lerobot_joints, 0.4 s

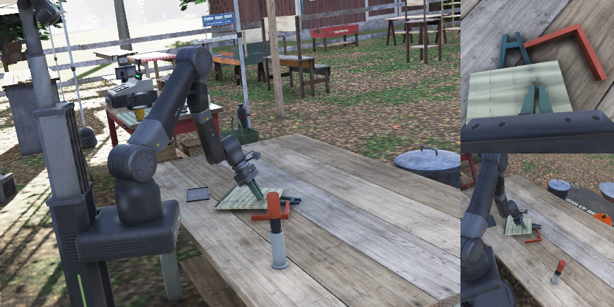R joints -50 58 106 -75 28 146, 457 292 40, 43 -20 -88, -42 -91 0, 6. Torso joints 491. Base. Camera 412 -1543 740, -3 96 -27, 99 -1 -11
{"j1.pos": -50.2, "j2.pos": 58.3, "j3.pos": 105.9, "j4.pos": -75.4, "j5.pos": 28.3, "j6.pos": 146.2, "grip.pos": 6, "t1.pos": 491.3, "forward.pos": 0.0, "left.pos": 0.0, "turn_left.pos": 0.0}

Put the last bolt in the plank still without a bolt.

{"j1.pos": -50.2, "j2.pos": 58.5, "j3.pos": 105.9, "j4.pos": -75.8, "j5.pos": 28.2, "j6.pos": 146.7, "grip.pos": 5, "t1.pos": 491.3, "forward.pos": 0.0, "left.pos": -0.1, "turn_left.pos": 0.0}
